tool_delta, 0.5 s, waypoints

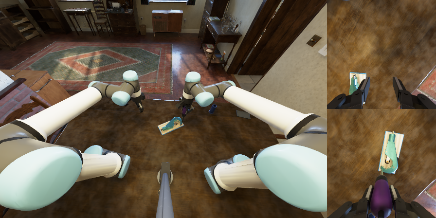R 159 637 488, 0 100 -1, -59 1 81, 35. L -178 636 505, 0 100 1, -51 -1 86, 50. Camera 857, 0 79 61, 100 0 0

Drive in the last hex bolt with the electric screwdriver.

R500500505498500500466 L500500500500499500500
